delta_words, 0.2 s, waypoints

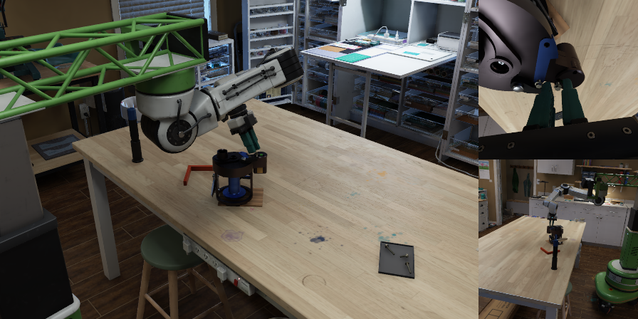R 33 711 1526, 38 90 -22, 58 -5 81, 16. Base. Camera 896, -1 44 90, 100 2 0

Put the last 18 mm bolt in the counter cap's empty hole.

R left 5 up 22 away 2 tipaway 0 B500500500
